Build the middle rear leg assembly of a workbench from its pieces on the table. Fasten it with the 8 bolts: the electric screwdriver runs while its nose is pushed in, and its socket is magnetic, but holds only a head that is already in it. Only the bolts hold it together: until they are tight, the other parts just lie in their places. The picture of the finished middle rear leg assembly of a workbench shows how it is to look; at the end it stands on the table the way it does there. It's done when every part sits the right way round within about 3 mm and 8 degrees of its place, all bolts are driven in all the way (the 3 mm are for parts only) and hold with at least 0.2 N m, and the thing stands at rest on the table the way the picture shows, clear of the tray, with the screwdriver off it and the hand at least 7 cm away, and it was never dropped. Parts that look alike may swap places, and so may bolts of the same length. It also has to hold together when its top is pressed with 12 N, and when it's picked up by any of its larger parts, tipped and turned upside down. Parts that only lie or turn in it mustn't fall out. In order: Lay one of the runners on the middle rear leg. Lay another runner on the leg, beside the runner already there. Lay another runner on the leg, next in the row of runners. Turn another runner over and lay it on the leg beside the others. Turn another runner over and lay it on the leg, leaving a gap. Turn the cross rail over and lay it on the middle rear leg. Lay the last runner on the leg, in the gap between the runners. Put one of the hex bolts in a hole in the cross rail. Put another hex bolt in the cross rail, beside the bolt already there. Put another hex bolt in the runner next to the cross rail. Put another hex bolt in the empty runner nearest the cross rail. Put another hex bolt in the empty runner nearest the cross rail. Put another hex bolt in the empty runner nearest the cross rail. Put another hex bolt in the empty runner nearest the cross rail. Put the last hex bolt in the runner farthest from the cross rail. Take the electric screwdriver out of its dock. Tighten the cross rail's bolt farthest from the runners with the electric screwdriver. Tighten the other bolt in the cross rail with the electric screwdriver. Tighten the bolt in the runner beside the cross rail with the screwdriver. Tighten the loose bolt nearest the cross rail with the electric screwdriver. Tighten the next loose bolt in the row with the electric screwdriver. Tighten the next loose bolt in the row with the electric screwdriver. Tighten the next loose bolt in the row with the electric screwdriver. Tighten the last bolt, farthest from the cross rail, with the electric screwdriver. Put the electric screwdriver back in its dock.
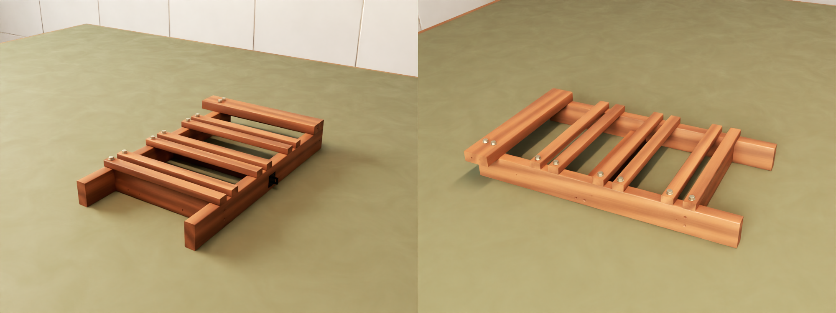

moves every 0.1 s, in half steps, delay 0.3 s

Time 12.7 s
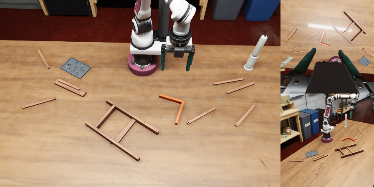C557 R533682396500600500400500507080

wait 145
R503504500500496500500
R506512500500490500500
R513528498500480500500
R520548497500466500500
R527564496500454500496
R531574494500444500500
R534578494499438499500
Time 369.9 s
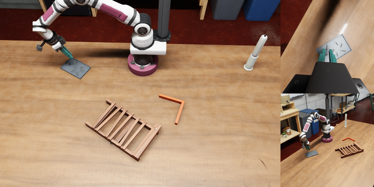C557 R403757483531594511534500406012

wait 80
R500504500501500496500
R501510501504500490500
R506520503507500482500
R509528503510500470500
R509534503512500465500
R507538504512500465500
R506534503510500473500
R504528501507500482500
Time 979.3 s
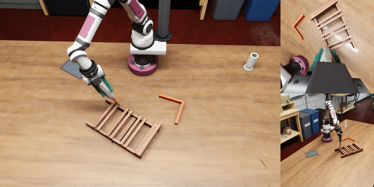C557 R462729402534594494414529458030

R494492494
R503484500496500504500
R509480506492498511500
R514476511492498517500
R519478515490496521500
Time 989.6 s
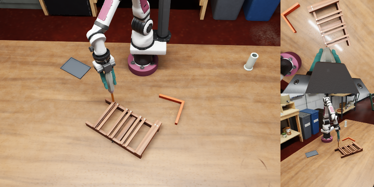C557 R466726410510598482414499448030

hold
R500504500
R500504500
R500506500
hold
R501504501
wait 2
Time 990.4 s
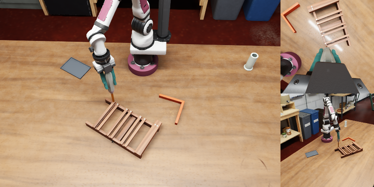C557 R466726410510598482414499448030

R500504500
hold
R500506500
hold
R500506500
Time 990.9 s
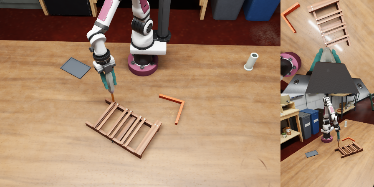C557 R466726410510598482414499448030

hold
hold
hold
hold
hold
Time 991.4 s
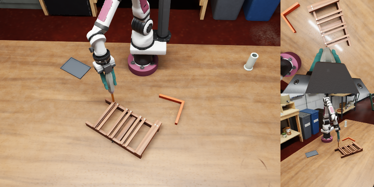C557 R466727410510598482415499448030

hold
hold
hold
hold
hold
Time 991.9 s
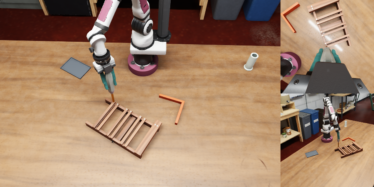C557 R466727410510598482415499448030

hold
hold
hold
R500504500
hold
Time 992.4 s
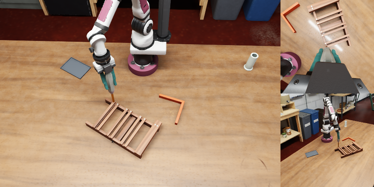C557 R466727410510598482415499448030

hold
hold
hold
hold
hold
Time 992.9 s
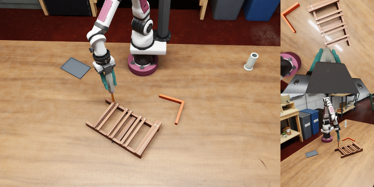C557 R466727410510598482415499448030

hold
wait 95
R500504500
hold
R500506500
hold
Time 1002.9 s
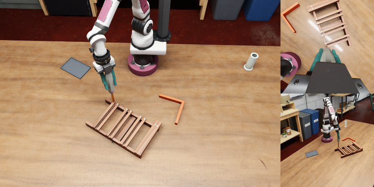C557 R466727410510598482415499448030

hold
hold
hold
hold
hold
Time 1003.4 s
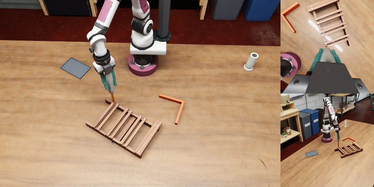C557 R466727410510598482415499448030

hold
hold
R500506500
hold
hold
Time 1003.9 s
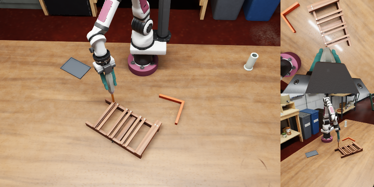C557 R466727410510598482415499448030

hold
hold
hold
hold
hold
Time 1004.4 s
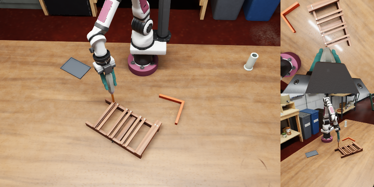C557 R466728410510598482415499448030

hold
hold
R500504500
hold
hold
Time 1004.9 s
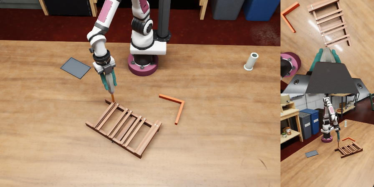C557 R466728410510598482415499448030

R500504500
hold
R500506500
hold
hold
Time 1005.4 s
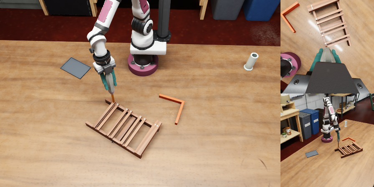C557 R466728410510598482415499448030

hold
hold
hold
hold
hold
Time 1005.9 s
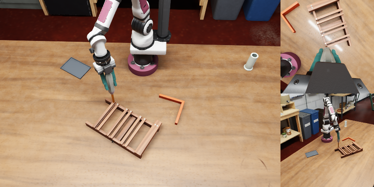C557 R466728410510598482415499448030

hold
hold
hold
hold
hold
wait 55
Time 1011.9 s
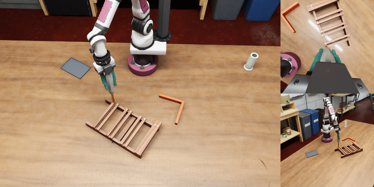C557 R466728410510598482415499448031

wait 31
R499502499500500497500
R493500496503500494500
R489498494504500490500
R483502489507500487500
R479504485510502484500
R474506483511502483500
R473506482511500480500
R473508482511500480500
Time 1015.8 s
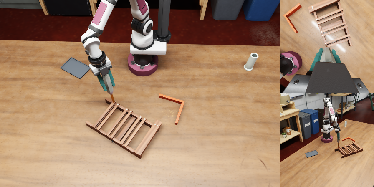C557 R464728409516598485415505448031

R473508482510502482500
R474508483508502483500
R477508483507500484500
R483504486504500487500
R489498492503502491500
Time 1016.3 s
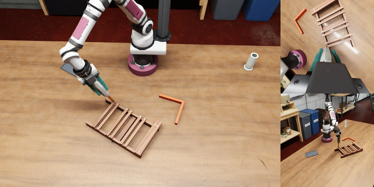C557 R457729405536593499419531451031

R497490497499502499500
R503482503494500506500
R509478506494500509500
R510480507496500510500
R510484504496500507500
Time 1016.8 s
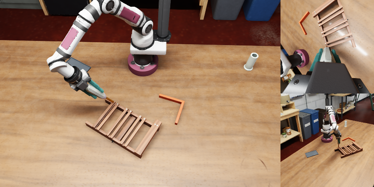C557 R453729402545589504422541453030

R510484504496500504500
R516474507497500506500
R524464513496500507500
R533456515493500510500
R538452515494500511500
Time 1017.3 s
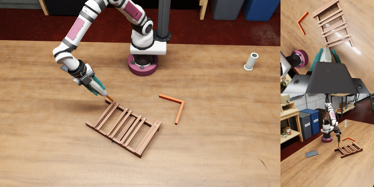C557 R456725403538592499419533451030

R547454510494498511500
R554462502494498509500
R569470492494498506500
R585478482497496503500
R596484477497496500500
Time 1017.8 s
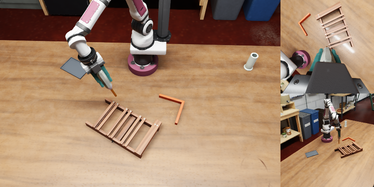C557 R465714407528596493416521449030

R602488477496496499500
R605490479
R603492481499496499500
R602494485499496499500
R602492488497496497500
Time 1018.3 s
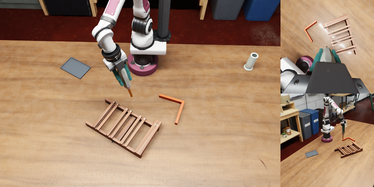C557 R487709403524597490417515446030

R603492495497496497500
R605492499497496497500
R606492503497496497500
R606492506
R608492511499496499500
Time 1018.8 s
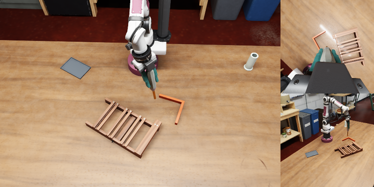C557 R515708399523597489419513444030

R608492513
R606492518499496499500
R605494522
R603494523499496496500
R602494525499496496500
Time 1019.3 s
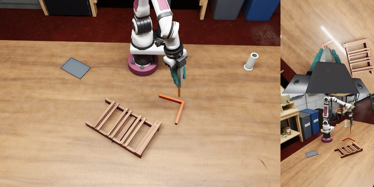C557 R543706401523597488420511441030

R599494530499496499500
R599494536499496499500
R601492540499496499500
R599490542
R597492547500496497500
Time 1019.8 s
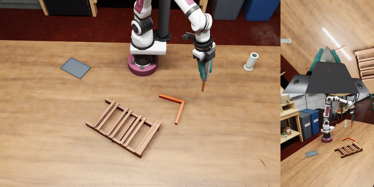C557 R570705408523597487422510439030

R592494552499496499500
R591494556499496499500
R588494559
R588494559500496497500
R587494560499496499500
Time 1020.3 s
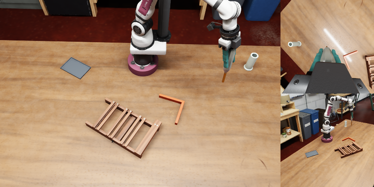C557 R595704420522596486423508436030

R585494567499496499500
R581494572499496499500
R577494573
R574494576500496500500
R571492579
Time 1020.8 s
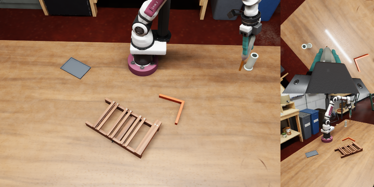C557 R618703437522596485425507434030

R568494579499496499500
R560500570
R550510560
R537522542500498500500
R526534525
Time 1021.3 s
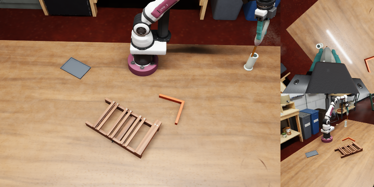C557 R637701457522596485427506432030

R517544511500498503500
R511550503500498506500
R510554499501500507500
R510554499501500507500
R510556501500500506500
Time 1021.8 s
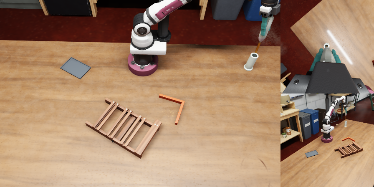C557 R646708467521597484428504431030

R508556500500500506500
R506552500
R503546500
R500540500500500500500
R500532500
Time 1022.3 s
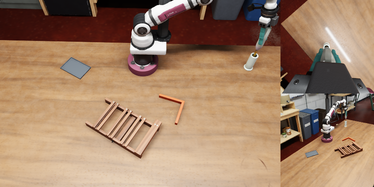C557 R648724467515598485428500431030

R500524500
R499518501
R499512501
R499506501
hold
